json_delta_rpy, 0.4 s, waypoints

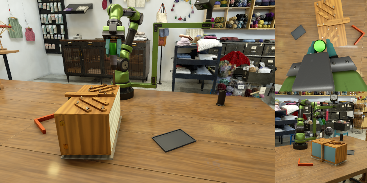R 324 70 321, 56 12 -82, 20 -98 0, 35. Camera 1021 324 400, -93 -19 -33, -21 98 1

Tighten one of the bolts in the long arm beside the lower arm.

{"arm": {"position": {"x": 1.0, "y": -0.2, "z": -6.1}, "rotation": {"roll": -0.1, "pitch": 0.4, "yaw": 0.0}, "grip": 0.27}}
